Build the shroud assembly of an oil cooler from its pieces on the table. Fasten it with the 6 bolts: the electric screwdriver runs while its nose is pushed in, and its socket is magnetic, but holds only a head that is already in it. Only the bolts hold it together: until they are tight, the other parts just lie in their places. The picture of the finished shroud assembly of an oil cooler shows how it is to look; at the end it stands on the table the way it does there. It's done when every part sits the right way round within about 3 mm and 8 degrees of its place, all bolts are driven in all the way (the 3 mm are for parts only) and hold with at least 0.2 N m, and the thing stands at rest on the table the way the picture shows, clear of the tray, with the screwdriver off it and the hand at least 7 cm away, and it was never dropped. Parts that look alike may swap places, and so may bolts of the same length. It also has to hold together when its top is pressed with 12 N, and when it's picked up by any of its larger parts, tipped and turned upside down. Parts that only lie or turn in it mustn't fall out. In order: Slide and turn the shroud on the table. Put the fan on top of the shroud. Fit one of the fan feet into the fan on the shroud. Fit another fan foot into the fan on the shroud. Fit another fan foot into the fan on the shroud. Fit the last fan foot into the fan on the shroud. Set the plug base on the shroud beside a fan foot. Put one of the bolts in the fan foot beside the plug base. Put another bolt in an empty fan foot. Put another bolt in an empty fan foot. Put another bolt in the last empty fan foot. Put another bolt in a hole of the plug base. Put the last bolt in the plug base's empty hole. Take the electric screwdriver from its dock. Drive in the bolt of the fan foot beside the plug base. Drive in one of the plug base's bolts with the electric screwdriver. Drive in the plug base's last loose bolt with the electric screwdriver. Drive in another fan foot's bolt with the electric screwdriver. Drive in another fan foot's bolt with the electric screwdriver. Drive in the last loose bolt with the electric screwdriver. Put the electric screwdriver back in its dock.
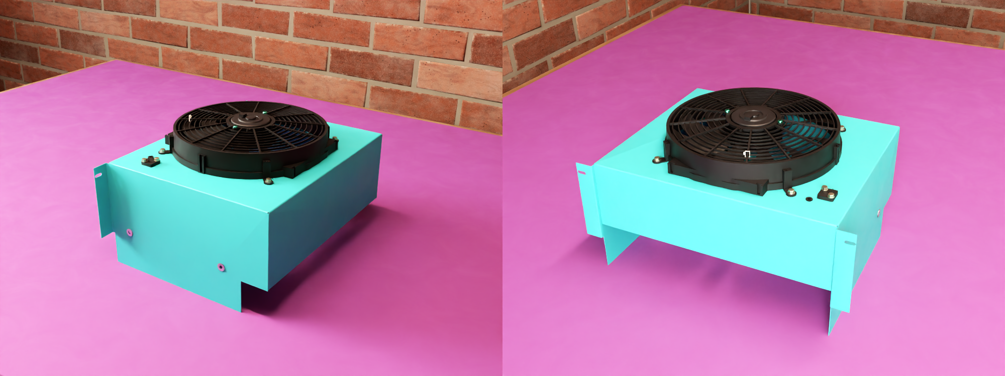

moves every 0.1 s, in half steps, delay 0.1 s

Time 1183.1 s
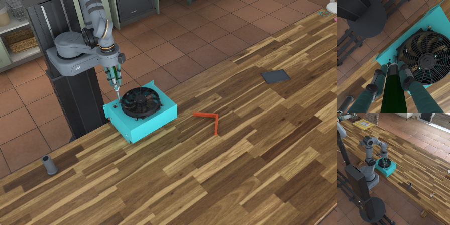C546 R423737527500600499578500563028e402627569

hold
hold
hold
R502506500
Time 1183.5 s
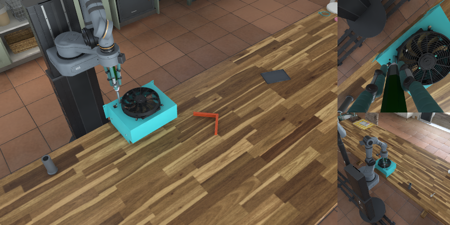C546 R423737527500600499578500563028e402627569

hold
hold
hold
R500504502
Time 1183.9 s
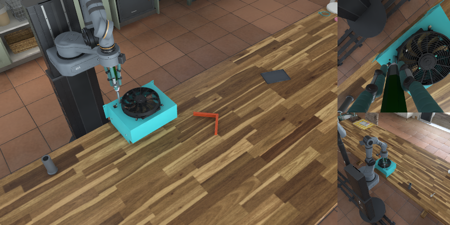C546 R423737527500600499578500563028e402627569

hold
hold
hold
R500506500
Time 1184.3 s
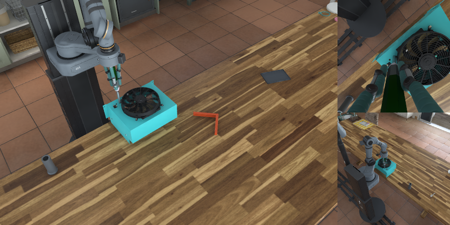C546 R423737527500600499578500563028e402627569

hold
hold
hold
Re457500467
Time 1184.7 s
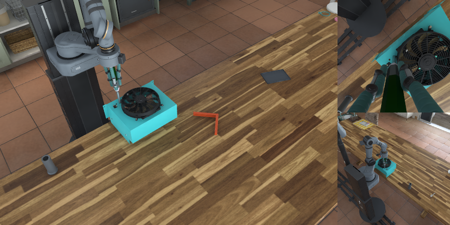C546 R423737527501600499577500564028e402627569

hold
hold
hold
hold
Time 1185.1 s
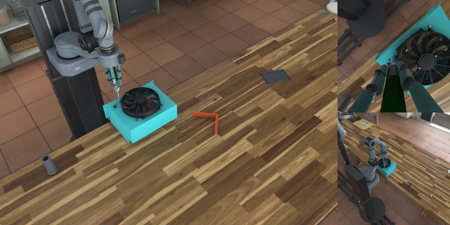C546 R423737527501600500578499563028e396627565

hold
hold
hold
R500506502
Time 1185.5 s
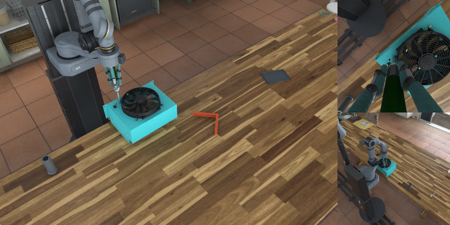C546 R423737527501600499578500563028e396627565

hold
hold
hold
hold
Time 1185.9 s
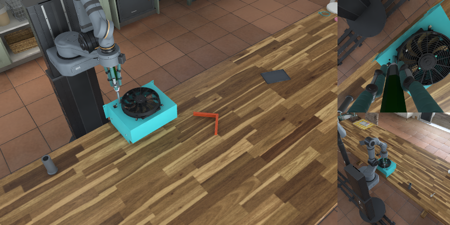C546 R423737527500600499578500563028e396627565

hold
Re496500489
hold
hold
